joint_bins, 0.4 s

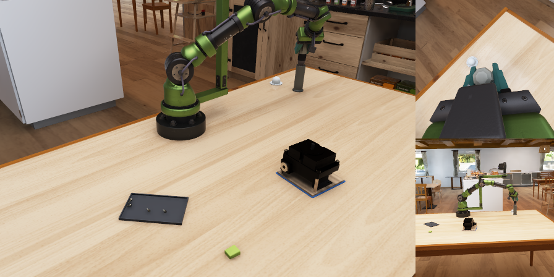R joints -59 51 31 59 -144 -67 124, 32 621 177, -54 40 -74, 60 80 -1, 35. Camera 875 -647 553, -66 58 -48, 66 75 0

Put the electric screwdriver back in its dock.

128 128 128 130 128 130 125 141
